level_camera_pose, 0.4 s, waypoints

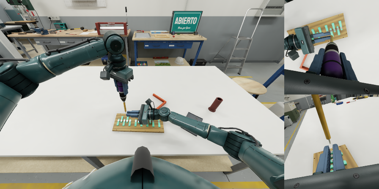R -79 478 358, -96 21 17, 18 0 98, 7. L -94 298 359, 0 100 2, -85 -2 52, 32. Base. Head 0 42. Camera 563, 0 67 74, 100 0 0
R480619339404521517518500598007 L476574340500600502415498552032 B500500500 E500500

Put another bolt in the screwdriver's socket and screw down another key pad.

R478629344414549515518501598009 L476575340499600502413498549000
